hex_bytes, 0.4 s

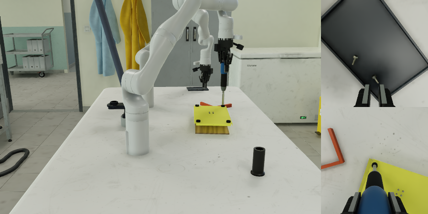R 324 278 1684, 1 100 0, 23 0 -97, 37. L 307 501 2299, 0 100 0, 60 0 80, 11. Camera 1303, 0 28 96, 100 1 0

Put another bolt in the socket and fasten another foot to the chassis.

82181180B800800800FFF800800800800800800DF1
